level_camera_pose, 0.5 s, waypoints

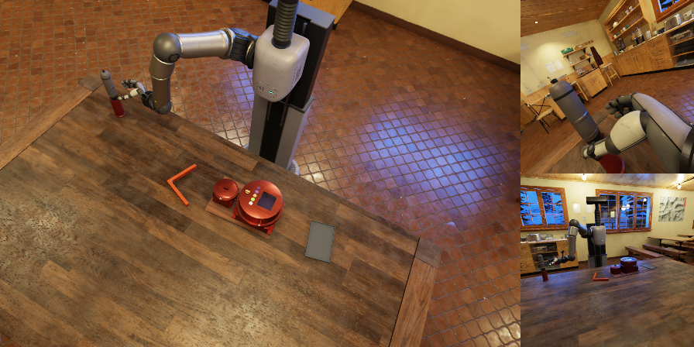R -459 1025 981, -97 23 -3, -3 0 100, 70, tips 13 -2 105, 18 81 105, 4 81 106, -10 81 103. Base. Camera 1168, 9 85 52, 100 -10 0
R385756495403523497497500600070t500500500i500500500m500500500r500500500 B500500500

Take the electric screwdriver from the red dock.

R381756495403524497497501600070
